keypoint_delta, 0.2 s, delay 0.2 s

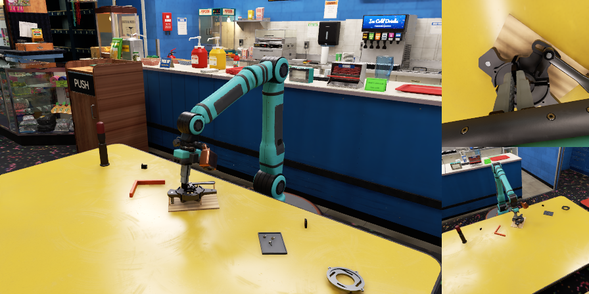R -143 571 1260, -12 98 -17, 59 21 78, 6. Base. Camera 1424, 0 33 95, 100 0 0

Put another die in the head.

R500505501504501504497499495 B500500500
